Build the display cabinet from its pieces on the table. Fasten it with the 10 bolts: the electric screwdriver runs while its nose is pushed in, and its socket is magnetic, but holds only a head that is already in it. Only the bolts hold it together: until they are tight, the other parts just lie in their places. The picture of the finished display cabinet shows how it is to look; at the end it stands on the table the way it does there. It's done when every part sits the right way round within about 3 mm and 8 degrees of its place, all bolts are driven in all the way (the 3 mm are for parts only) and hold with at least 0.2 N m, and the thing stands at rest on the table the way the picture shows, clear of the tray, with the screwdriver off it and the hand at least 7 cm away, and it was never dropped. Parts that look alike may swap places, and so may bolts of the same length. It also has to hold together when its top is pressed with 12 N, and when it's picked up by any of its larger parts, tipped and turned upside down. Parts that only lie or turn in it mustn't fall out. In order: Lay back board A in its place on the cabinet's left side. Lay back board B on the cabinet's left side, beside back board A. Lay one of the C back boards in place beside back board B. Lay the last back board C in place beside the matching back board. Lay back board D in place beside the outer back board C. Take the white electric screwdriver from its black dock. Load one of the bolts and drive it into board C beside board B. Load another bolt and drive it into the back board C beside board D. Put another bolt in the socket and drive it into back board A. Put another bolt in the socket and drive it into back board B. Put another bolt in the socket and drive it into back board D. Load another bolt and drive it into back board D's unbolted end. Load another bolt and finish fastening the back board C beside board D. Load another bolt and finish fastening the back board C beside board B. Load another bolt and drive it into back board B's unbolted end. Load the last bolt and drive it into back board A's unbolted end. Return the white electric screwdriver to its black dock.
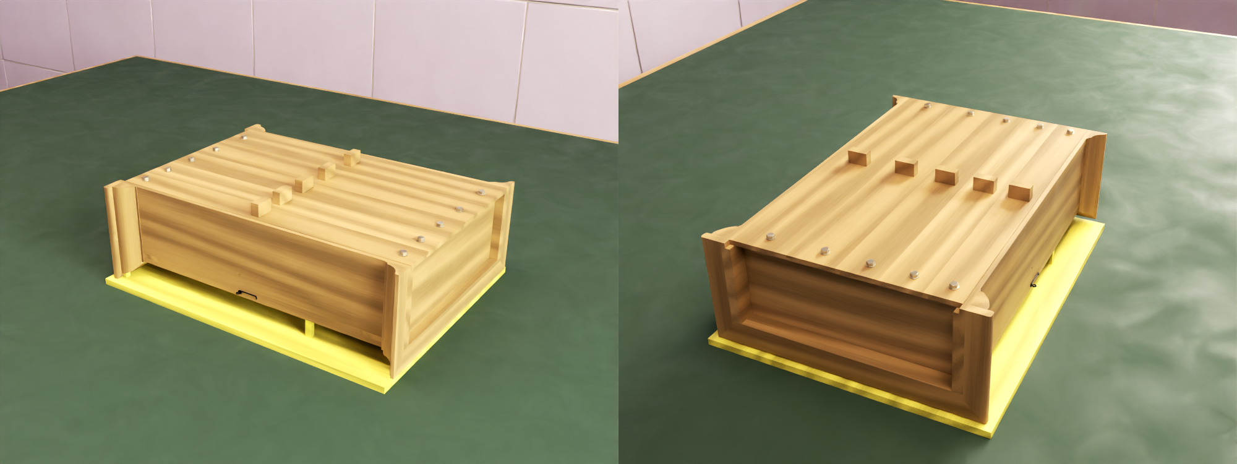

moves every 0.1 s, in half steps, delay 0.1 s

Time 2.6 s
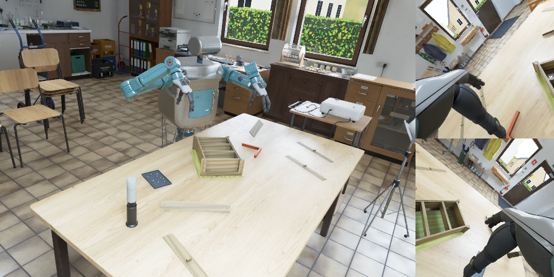C524 R481627633502600500567499426096t515488623i521606624m504606625e405619659 L584632677499600500432499574096t515512623i521394624m504394625e593622752

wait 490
Li499500500m500513500
Li496500500m500539491
Li495500500m501556468
Li496500500m502545454
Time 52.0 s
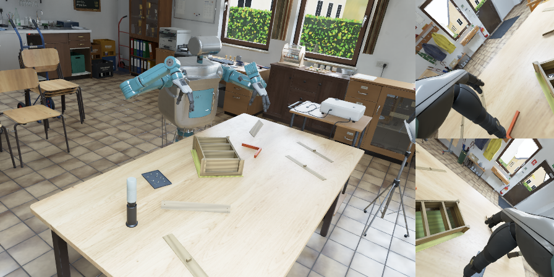C524 R481627633502600500567499426096t515488623i521606624m504606625e405619659 L584632677499600500432499574083t515512623i518394624m504434614e593622752

Lm502522461
hold
Lm500501493
hold
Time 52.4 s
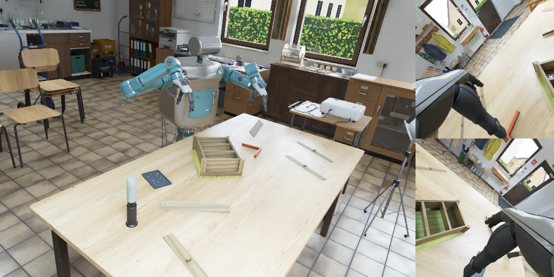C524 R481627633502600500567499426096t515488623i521606624m504606625e405619659 L584632677499600500432499574072t515512623i516395624m506456575e593622752

Lm500500499
hold
R502500501
R504504506505500497500
R511508512513502494500
R519512519518502489500
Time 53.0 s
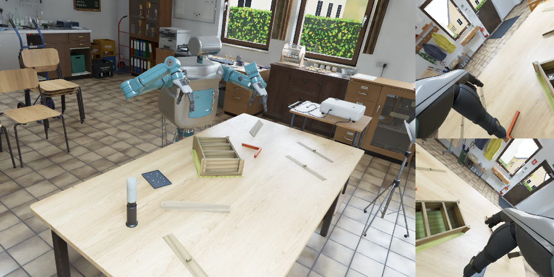C524 R481627634503600503567500426096t515488623i521606624m504606625e405619659 L584632677499600500432499574072t515512623i516395624m506456575e593622752

R527516528525504487500
R532518536535506484500e503508499
R536518543544506483500
R539516553551510481500
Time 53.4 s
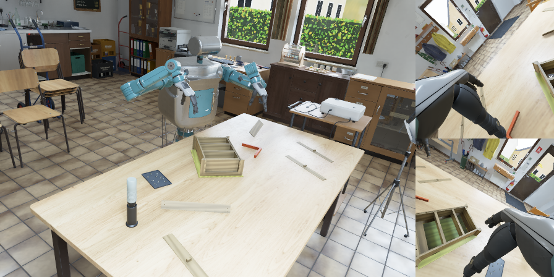C524 R488630642514596524565509424096t515488623i521606624m504606625e407621659 L584633677499600500432499574072t515512623i516395624m506456575e593622752

R543512561561514480500e502514501
R545506563570516479500
R544496565580520482500e504518501
R545486563589522485500
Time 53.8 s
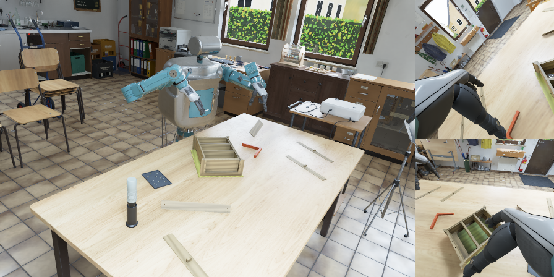C524 R498631657532571562560535428096t515488623i521606624m504606625e408625659 L584632677499600500432499574072t515512623i516395624m506456575e593622752

R544476559598526490500e506524502
R541466549609528496500
R537458533618530501500
R538452512626530508500e500528506
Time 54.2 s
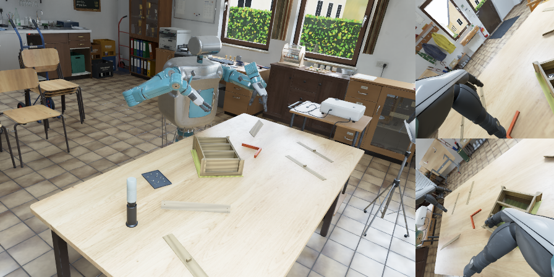C524 R509622669551508586552576462096t515488623i521606624m504606625e409631659 L584632677499600500432499574072t515512623i516395624m506456575e593622752

R540450488632532510500
R542456461623538509500e490516511
R540472442599544505500e481500513
R533490433571548502500e477488511
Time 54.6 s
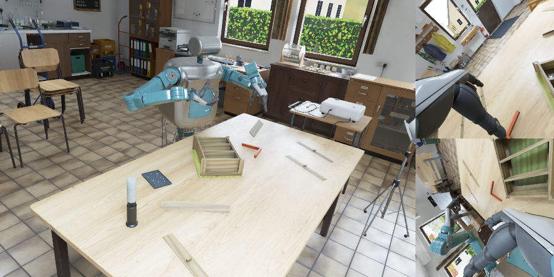C524 R518609663571446545547584528096t515488623i521606624m504606625e407634661 L584632677499600500432499574072t515512623i516395624m506456575e593622752

R526502428552550500500
R516508425547552503500e479478508
R507504422550552502500
R498492423558552498500
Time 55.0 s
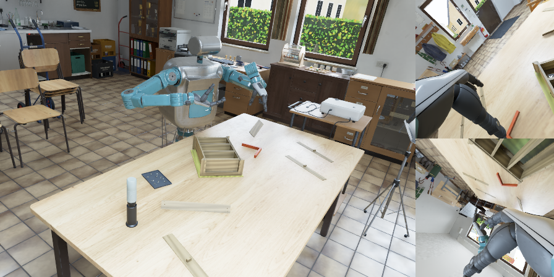C524 R523609644578438491560569541096t515488623i521606624m504606625e403631663 L584633677499600500432499574072t515512623i516395624m506456575e593622752

R490476429570548491500
R483462437581542484500
R475460448589538479500
R471470459595534474500
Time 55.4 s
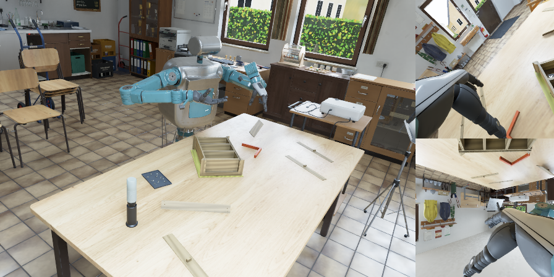C524 R520604627561453436579537548096t515488623i521606624m504606625e402626663 L584632677499600500432499574072t515512623i516395624m506456575e593622752

R471488472599530474500
R471504480600528470500
R473516487601528468500
R474524496601526468500
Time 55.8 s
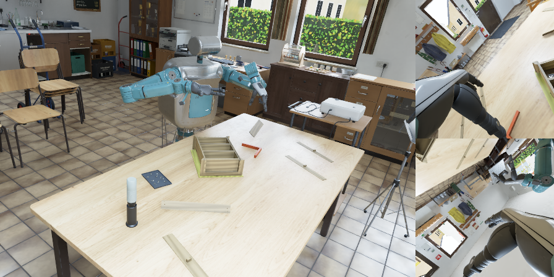C524 R512605620538504407592484537096t515488623i521606624m504606625e405627661 L584632677499600500432499574072t515512623i516395624m506456575e593622752

R479530508599526467500
R480534517596526471500
R481540525590526477500
R480546529581526484500
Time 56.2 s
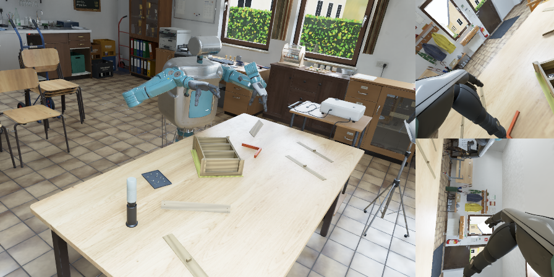C524 R507615623529561426587450493096t515488623i521606624m504606625e410631658 L584632677499600500432499574072t515512623i516395624m506456575e593622752

R475552532572526492500
R470556532565526500500
R466556533559526507500
R465554531551524511500
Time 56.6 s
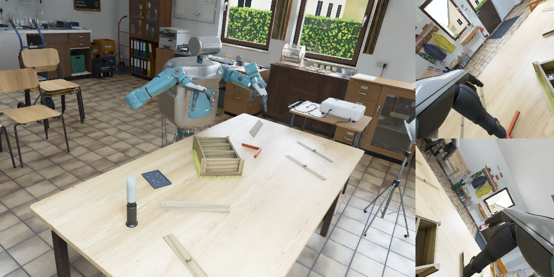C524 R501628632521590461579461452096t515488623i521606624m504606625e412632658 L584632677499600500432499574072t515512623i516395624m506456575e593622752

R463550528544522514500e503504499
R467542525537520514500
R470534522529516514500
R473526518523514512500
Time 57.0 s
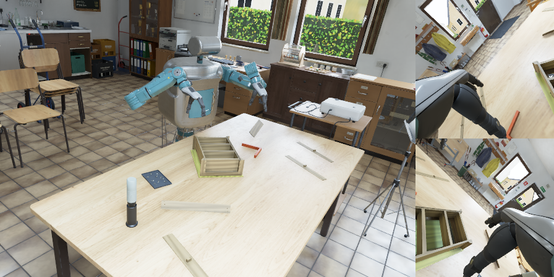C524 R494638639509599489572486432096t515488623i521606624m504606625e411632658 L584633677499600500432499574072t515512623i516395624m506456575e593622752

R480520515518510510500e502504501
R489514509510506508500
R494506504
hold
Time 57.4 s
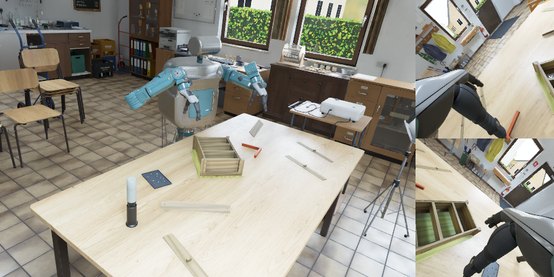C524 R490642643502600500567498426096t515488623i521606624m504606625e412632658 L584632677499600500432499574072t515512623i516395624m506456575e593622752

R500500500500500500500
R500500500
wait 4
L500508506498500499500t500496501i499509501
L503526522494500494500t500490501i499515501e525512533
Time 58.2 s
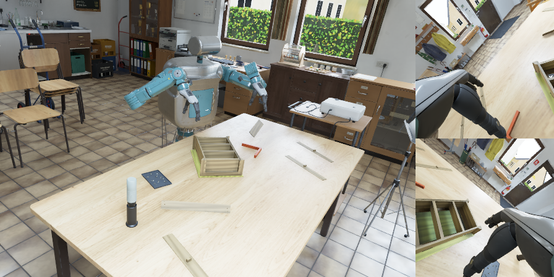C524 R489642643502600500567498426096t515488623i521606624m504606625e411632658 L584633678499600499432500574070t515511623i516397625m506456575e593622753

L507546542490500491500t500489501i500515501
L512560565487500487500t500487500i500513500
L515570576484500484500t500488500i500513500
L515572576482500484500t500488500i500512500e534558602
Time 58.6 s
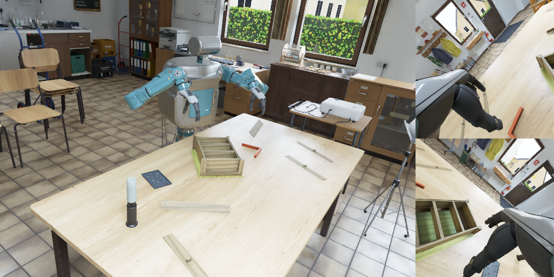C524 R489642643502600500567498426096t515488623i521606624m504606625e411632658 L587645690509599489433514573044t515496624i515417625m506456575e601633768

L514572574482502484500t500487500i500512500
L515570575484502484500t500489500i500512500
L515570576484500484500t500490500i500511500
L516568579484500484500t500491500i500505500
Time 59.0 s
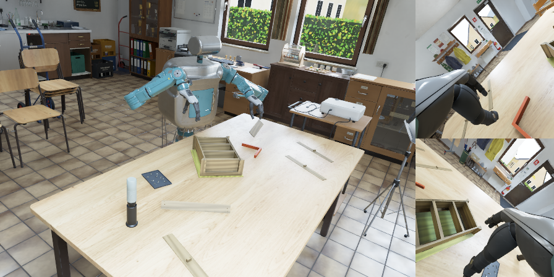C524 R489642643502600500567498426096t515488623i521606624m504606625e411632658 L591660705521595476436532570023t515482624i515432625m506456574e605643792

L516568579482500484500t500490500i500504500
L517572577482500484500t500500499
L515574575482500484500t501491498i502514497m500500498
L516576573482500484500t502480494i504524492m500500497
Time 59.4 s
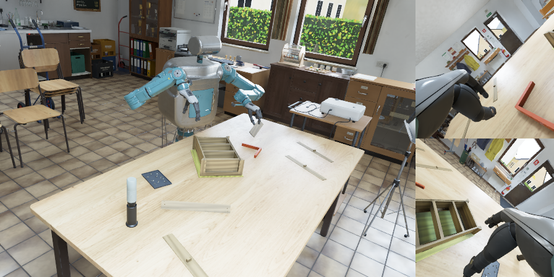C524 R489642643502600500567498426096t515488623i521606624m504606625e411632658 L595676722532588464441548565013t515475624i516438625m506456574e602647819

L515574568484500484500t503472490i505528487m500500497
L514564561485500487500t501480493i502515492m500500497
L510552552487502489500t499508503i497483505m500500503
L506538538490502491500t499509504
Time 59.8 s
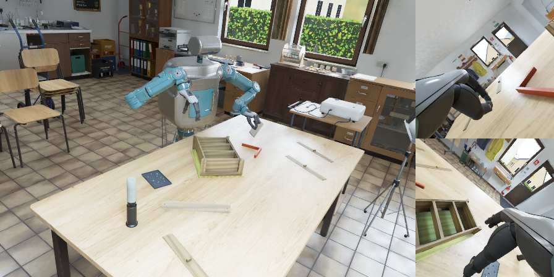C524 R489642643502600500567498426096t515488623i521606624m504606625e411632658 L598689735540579454447561559000t516462621i520450621m506456571e597645835

L505522523496500494500m500500503
L503510509
hold
hold
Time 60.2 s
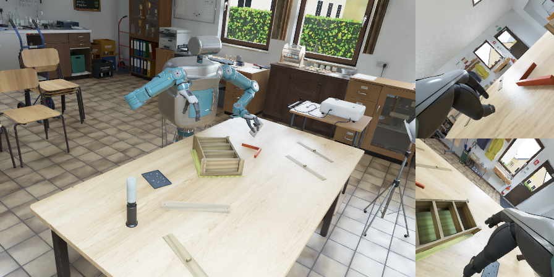C524 R489642643502600500567498426096t515488623i521606624m504606625e411632658 L599692738542577452448563558010t515471625i516436625m506456574e596645837

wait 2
R500498500 L502496501
R499484502e493478502 L502484501498500499500e477504518
R499468502e488454504 L500468500e453508533
R497460501e487446506 L499460502e439508537
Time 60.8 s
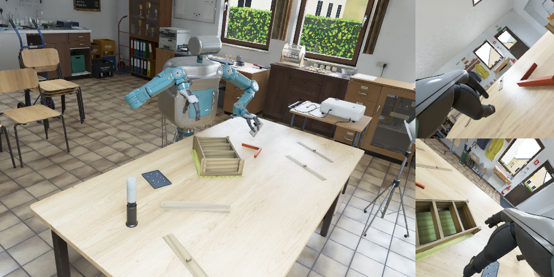C524 R489640643502600500568498426096t515488623i521606624m504606625e410627659 L599690738542577452449564557010t515471625i516436625m506456574e591646841

R498466499e492454506 L500466500e432516534
R503482499e494470504 L500480500e420534531
R503496499 L502494501e427542522
L504500501
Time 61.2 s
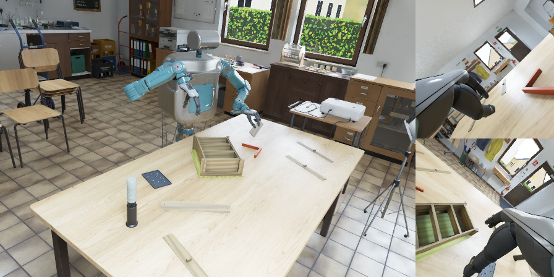C524 R489634643502600500567499426096t515488623i521606624m504606625e409620660 L599684738541577452448563558010t515471625i516436625m506456574e576651847

hold
L500498500500500500500
R500498500
hold
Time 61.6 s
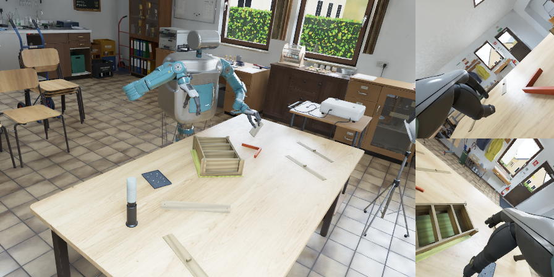C524 R489634643502600500567498426096t515488623i521606624m504606625e409621659 L599684738541577452449564558010t515471625i516436625m506456574e575652848

B500500501
B500498509
B500496523
B500493538
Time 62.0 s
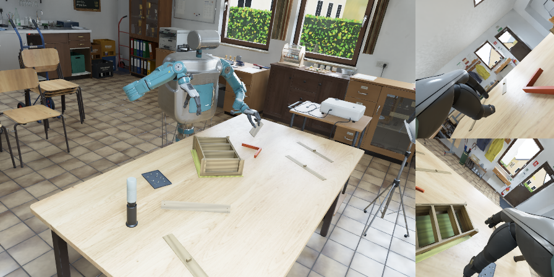C524 R492634643502600500569498428096t515488623i521606624m504606625e413621657 L600684740542577452447564556010t515471625i516436625m506456574e572652850

B500490551
B500488560
B500488566
B501487569
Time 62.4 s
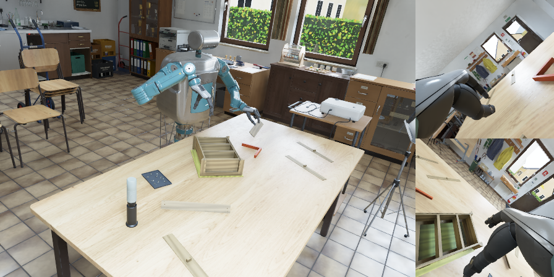C524 R510634643502600500580499440096t515488623i521606624m504606625e432621643 L601684757549577460439564547010t515471625i516436625m506456574e554652862

B501487568
B500488563
B500490554
B500492543
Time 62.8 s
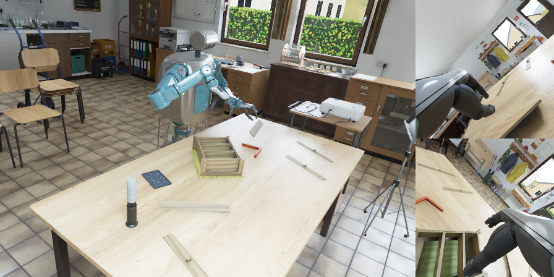C524 R533634649502600500591499458096t515488623i521606624m504606625e455621633 L598684779557577471430564534010t515471625i516436625m506456574e532652872

B500495530
B500498515
hold
hold
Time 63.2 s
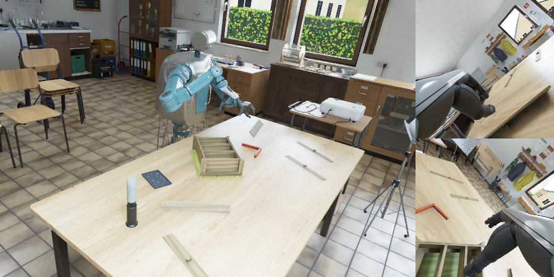C524 R542634652502600501594499465096t515488623i521606624m504606625e463621631 L597684787559577475428564528010t515471625i516436625m506456574e526652874

hold
hold
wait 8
L500502500
L500514500
